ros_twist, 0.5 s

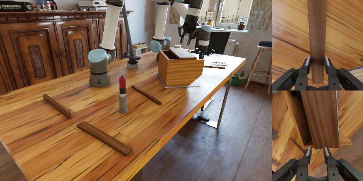R 500 -63 300, -12 -11 -99, 83 54 -16, 33. L 483 317 71, 0 0 -100, 44 -90 0, 36. Camera 989 -1129 489, -58 69 -43, 76 64 1

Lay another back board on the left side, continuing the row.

right_twist: {linear: {x: -0.042, y: -0.220, z: 0.001}, angular: {x: -0.04, y: -0.10, z: -0.59}}
right_gripper: {position: 0.033}
left_twist: {linear: {x: 0.066, y: -0.052, z: 0.135}, angular: {x: -0.03, y: 0.04, z: 0.63}}
left_gripper: {position: 0.026}
